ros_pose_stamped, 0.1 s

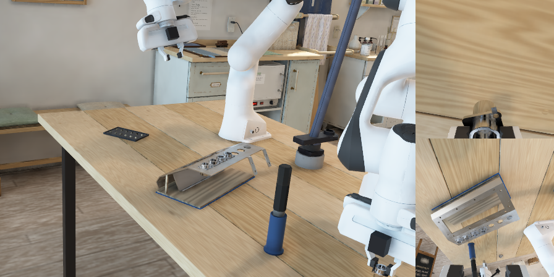R 432 -265 351, -15 42 -90, -98 7 19, 34. L 441 636 85, 0 0 -100, -23 97 0, 24. Camera 1229 1119 595, -54 -78 -31, -83 55 8
right_pose: {position: {x: 0.4317, y: -0.2651, z: 0.3507}, orientation: {x: -0.650, y: 0.725, z: 0.210, w: 0.088}}
right_gripper: {position: 0.0343}
left_pose: {position: {x: 0.4408, y: 0.6358, z: 0.0848}, orientation: {x: -0.114, y: 0.993, z: 0.001, w: 0.002}}
left_gripper: {position: 0.0237}

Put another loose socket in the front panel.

right_pose: {position: {x: 0.4317, y: -0.2652, z: 0.3508}, orientation: {x: -0.650, y: 0.725, z: 0.210, w: 0.088}}
left_pose: {position: {x: 0.4268, y: 0.5899, z: 0.1009}, orientation: {x: -0.112, y: 0.994, z: -0.001, w: 0.000}}
left_gripper: {position: 0.0000}
